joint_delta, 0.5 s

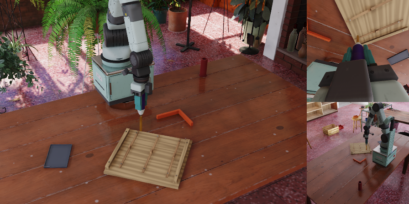R joints 15 25 9 135 -12 20 -28, 331 -69 181, 0 -1 -100, 56 -83 1, 35. Camera 1553 -698 1068, -73 42 -54, 48 88 2

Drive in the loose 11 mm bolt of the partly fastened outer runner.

R514504488532488463489490
